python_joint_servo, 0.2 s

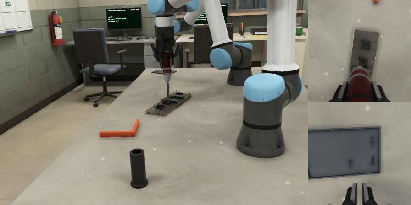R joints -40 19 110 125 89 -105, 549 -651 67, -5 7 -100, -90 43 7, 8. L joints 31 3 106 109 90 -69, 413 51 220, 0 -1 -100, 98 -17 0, 36. Camera 210 1367 463, 19 -93 -31, -98 -18 -5
right.servo_j([-0.704, 0.338, 1.923, 2.180, 1.547, -1.827])
right.gripper.move(0.008)
left.servo_j([0.538, 0.051, 1.851, 1.904, 1.563, -1.208])
left.gripper.move(0.036)

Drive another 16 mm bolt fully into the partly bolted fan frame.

right.servo_j([-0.726, 0.353, 1.944, 2.277, 1.556, -1.927])
right.gripper.move(0.009)
left.servo_j([0.539, 0.051, 1.848, 1.901, 1.564, -1.207])
left.gripper.move(0.027)
